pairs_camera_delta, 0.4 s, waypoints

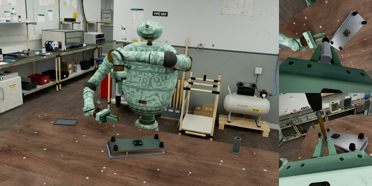R -143 166 1602, 89 25 -39, -44 24 -86, 16. L -127 -18 1540, -4 96 29, 56 26 -79, 29. Base. Camera 1515, 5 -96 -29

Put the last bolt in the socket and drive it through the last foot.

R: position x=+0 y=-2 z=+0 rotation rx=-0.3 ry=+0.0 rz=-0.4 grip=+1 | L: position x=+0 y=+3 z=+2 rotation rx=+0.1 ry=+0.1 rz=+0.2 grip=-10 | base forward=+0 left=+0 turn_left=+0.0
